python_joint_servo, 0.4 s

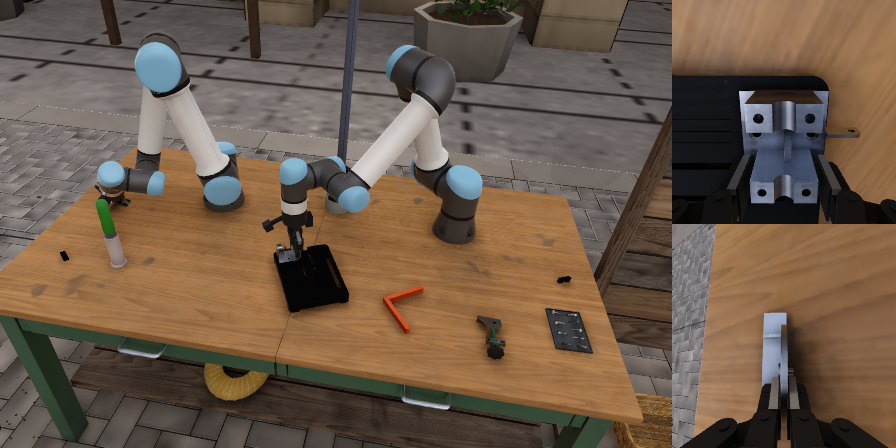R joints -66 18 146 180 130 -62, 193 -779 39, -51 -45 -73, 2 85 -53, 4. L joints 47 22 109 130 90 164, 338 -79 61, -1 0 -100, -89 -45 0, 48. Camera 1505 226 1048, -79 -12 -60, -18 98 3
right.servo_j([-1.159, 0.316, 2.557, 3.146, 2.272, -1.089])
right.gripper.move(0.004)
left.servo_j([0.826, 0.385, 1.894, 2.275, 1.572, 2.865])
left.gripper.move(0.048)

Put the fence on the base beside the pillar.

right.servo_j([-1.132, 0.146, 2.507, 2.812, 2.281, -0.901])
right.gripper.move(0.000)
left.servo_j([0.827, 0.384, 1.893, 2.271, 1.572, 2.863])
left.gripper.move(0.049)
